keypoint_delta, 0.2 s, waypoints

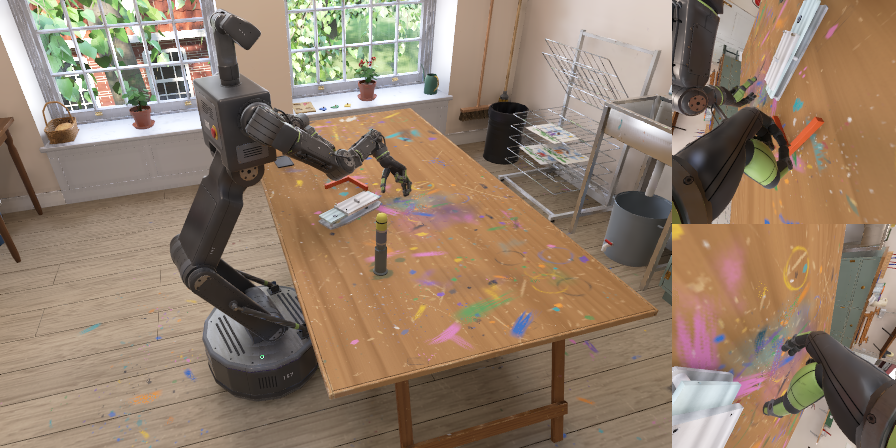R 203 921 1630, -2 68 -73, 91 31 26, 86, tips 15 -4 124, 24 97 125, 7 98 125, -10 40 66, -21 39 59. L -58 904 1828, 32 91 25, -60 -1 80, 0, tips 18 -40 105, 19 -53 107, 7 -44 68, -10 -41 60, -21 -40 55. Base. Camera 980, -2 55 84, 100 3 0

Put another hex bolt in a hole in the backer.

R500500500496498499504501501t500500500i500500500m500500500r500500500l500500499 L520509445532473534533473535t500499500i500502499m500500500l500500500 B500500500
